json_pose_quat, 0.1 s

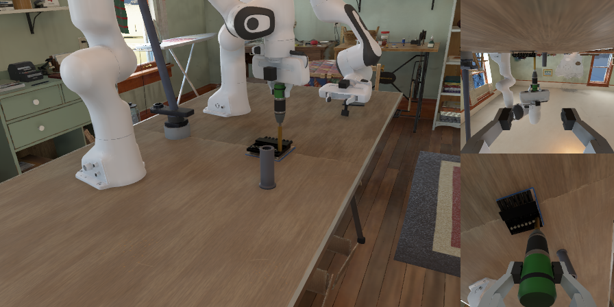R 448 -39 975, 1 2 -100, 94 -35 0, 35. L 525 360 851, -15 -96 -22, 99 -15 0, 60. Camera 875 -1063 1251, -47 79 -39, 87 49 -6
{"right": {"position": [0.448, -0.039, 0.975], "rotation": [0.006, -0.821, -0.571, -0.008], "gripper": 0.035}, "left": {"position": [0.525, 0.360, 0.851], "rotation": [0.404, 0.593, 0.510, -0.475], "gripper": 0.060}}

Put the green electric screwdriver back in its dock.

{"right": {"rotation": [0.007, -0.821, -0.570, -0.009], "gripper": 0.025}}
